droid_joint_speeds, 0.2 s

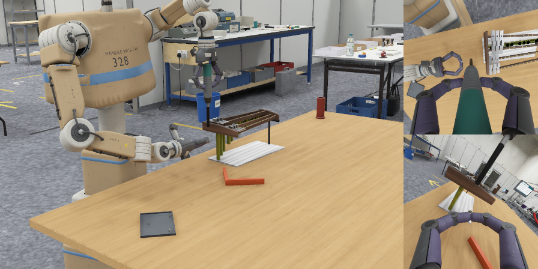R joints 17 19 -54 82 -22 16 79, 353 59 112, 29 95 -9, 85 -21 48, 0, tips 0 -8 129, 0 5 130. L joints 124 8 -109 104 -68 29 71, 351 98 298, 0 0 -100, 43 90 0, 24, tips 0 22 130, 0 -19 131. Torso joints 542. Base. Camera 1088 -1554 640, -40 87 -27, 91 41 -3

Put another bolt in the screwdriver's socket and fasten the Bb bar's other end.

[-0.36, -0.51, 0.32, -0.25, 0.08, 0.07, 0.77, 1.00, 0.000, 0.000, 0.000, 0.000, 0.000, 0.000, 0.00, 0.00, 0.00, 0.00, 0.00, 0.00, 0.00, 0.93, 0.000, 0.000, 0.000, 0.000, 0.000, 0.000, 0.000, 0.000, 0.000, 0.00]
